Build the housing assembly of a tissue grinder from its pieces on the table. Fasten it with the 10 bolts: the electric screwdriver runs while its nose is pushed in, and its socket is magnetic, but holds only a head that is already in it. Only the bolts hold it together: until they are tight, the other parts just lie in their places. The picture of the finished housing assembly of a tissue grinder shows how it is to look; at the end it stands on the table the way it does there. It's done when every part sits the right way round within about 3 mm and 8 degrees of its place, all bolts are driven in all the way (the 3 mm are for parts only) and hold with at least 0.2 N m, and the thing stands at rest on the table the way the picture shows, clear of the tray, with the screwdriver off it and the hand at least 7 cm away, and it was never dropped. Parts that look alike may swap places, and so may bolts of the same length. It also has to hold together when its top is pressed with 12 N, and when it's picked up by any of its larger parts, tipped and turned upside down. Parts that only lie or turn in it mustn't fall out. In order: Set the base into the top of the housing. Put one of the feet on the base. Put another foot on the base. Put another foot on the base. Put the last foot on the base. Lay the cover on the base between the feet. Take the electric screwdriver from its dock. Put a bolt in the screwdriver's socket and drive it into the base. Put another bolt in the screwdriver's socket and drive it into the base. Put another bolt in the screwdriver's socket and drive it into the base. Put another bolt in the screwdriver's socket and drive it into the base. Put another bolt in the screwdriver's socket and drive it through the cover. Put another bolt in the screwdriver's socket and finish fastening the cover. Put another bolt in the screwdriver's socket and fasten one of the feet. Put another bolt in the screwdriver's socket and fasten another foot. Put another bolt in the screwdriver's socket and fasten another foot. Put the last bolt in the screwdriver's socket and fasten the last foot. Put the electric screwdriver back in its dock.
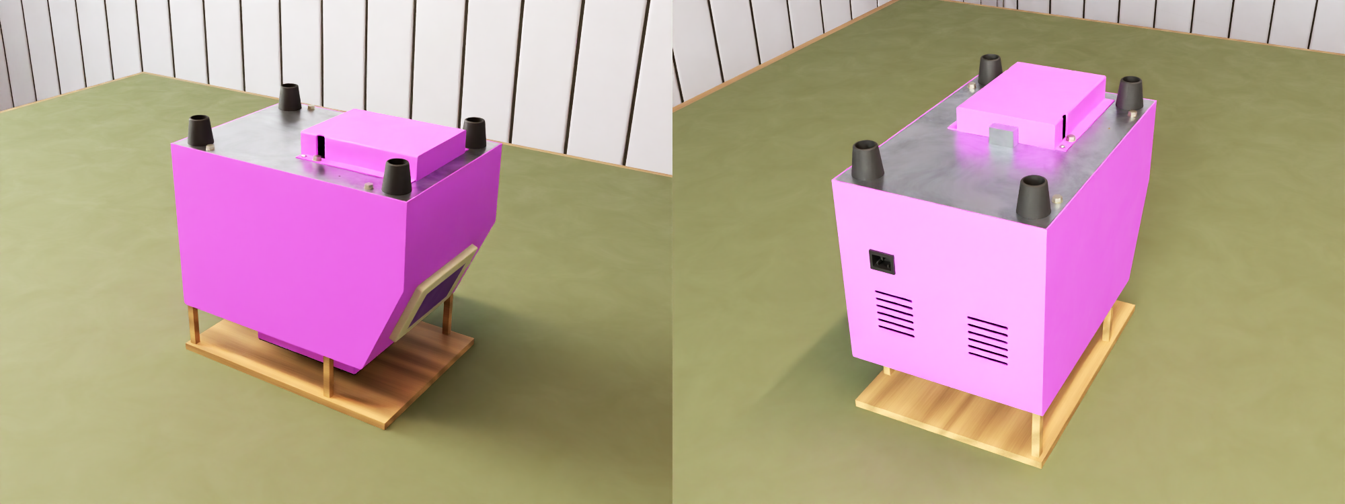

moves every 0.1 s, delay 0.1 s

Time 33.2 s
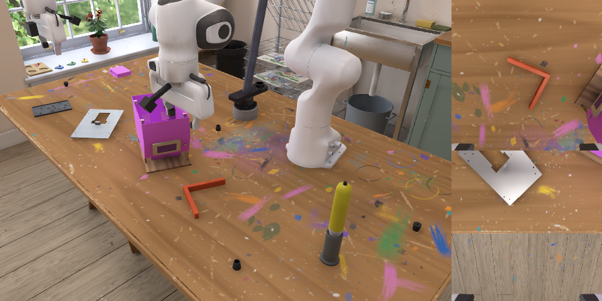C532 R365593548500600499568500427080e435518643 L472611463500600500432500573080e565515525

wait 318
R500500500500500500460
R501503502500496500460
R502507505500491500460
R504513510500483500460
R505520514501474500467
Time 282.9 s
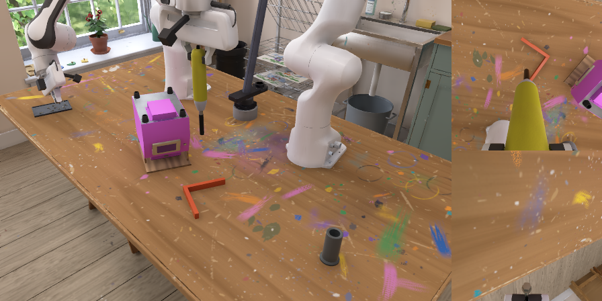C532 R348651577528583452553445435002e414528633 L481573468501600500421501561034e579516537

R539483459497525472500 L455496530
R539483460498523471500 L455495531500503501500
R538482462498522470500 L455496531500503500500
R537483463499520469500 L454496530500503500500
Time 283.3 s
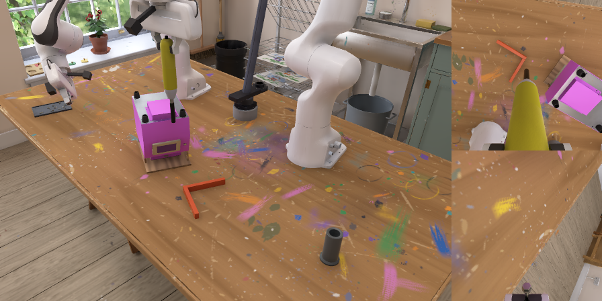C532 R364644560537567436500431427002e418526633 L462571481500600500423500564034e571515533

R536483462500518468500 L452496530501503500500
R536483461501517467500 L452496530501503501500
R536483460501515466500 L453498529500503501500
R537484460501513465500 L454500529500503501500
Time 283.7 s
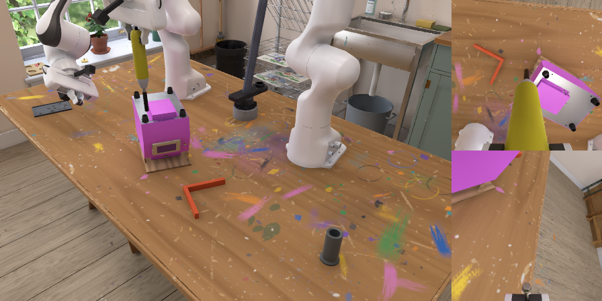C532 R380637543545548424448445435002e421525632 L442570494501600500426500567034e557516527

R537484462502512465500 L454500528500503501500
R533485466502509468500 L454498529500503501500
R527486471501506473500 L453496529500503501500
R519491478501504480500 L455497528500503500500
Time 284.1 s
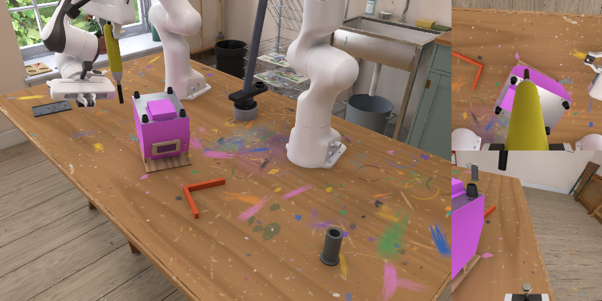C532 R395630527549526417418481446002e422527628 L422570507500600500429500570034e541521522

R512495487500502488500 L459499527
R506498494500501494500 L466503522501502501500
L477507514
R501500499 L487508506
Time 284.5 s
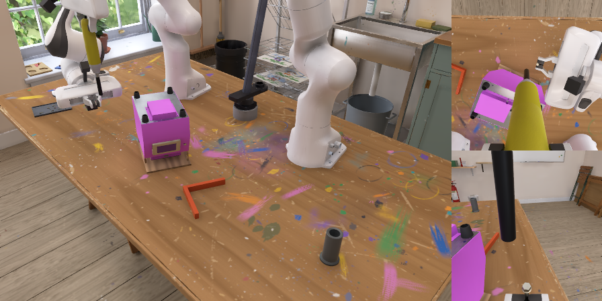C532 R401627520550516415414500449002e422528625 L405570519500600500431500572034e524530519

L495503503
L498499501
hold
hold
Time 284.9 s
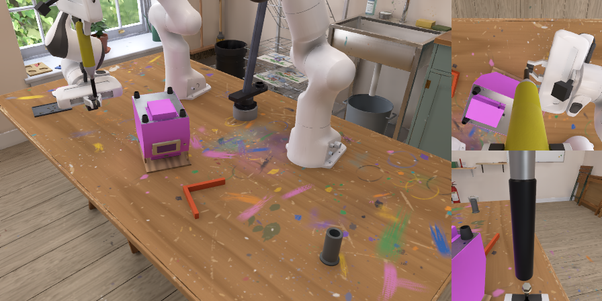C532 R401627520550516415414500449002e422528625 L401572520500600500431499573034e521533519

hold
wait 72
L500499500500501500500
L500499500500505500500
L500498500500510500500
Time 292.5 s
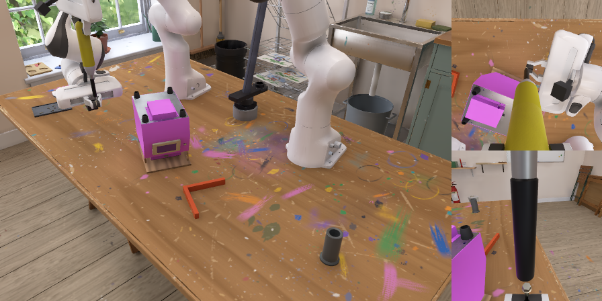C532 R401627520550516415414500449002e422528625 L401572520500600500432499573034e521533519

L501498500500518500500
L501498500500526500500
L500499499499533500500
L500499499500537500500
